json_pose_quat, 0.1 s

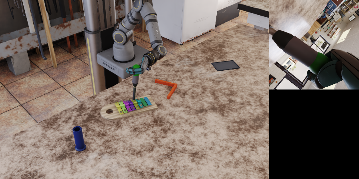R 450 -288 219, -48 -87 -6, 87 -49 6, 0, tips 13 35 102, 18 40 103, 4 36 101. Base. Camera 1393 -1051 967, -62 53 -58, 66 75 -3
{"arm": {"position": [0.450, -0.288, 0.219], "rotation": [0.365, 0.636, 0.350, -0.582], "gripper": 0.000, "thumb": [0.013, 0.035, 0.102], "index": [0.018, 0.040, 0.103], "middle": [0.004, 0.036, 0.101]}, "base": [0.000, 0.000, 0.000]}

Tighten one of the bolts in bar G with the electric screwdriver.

{"arm": {"position": [0.443, -0.288, 0.219], "rotation": [0.372, 0.646, 0.343, -0.571], "thumb": [0.019, 0.055, 0.093], "index": [0.015, 0.019, 0.089], "middle": [0.004, 0.035, 0.099]}}
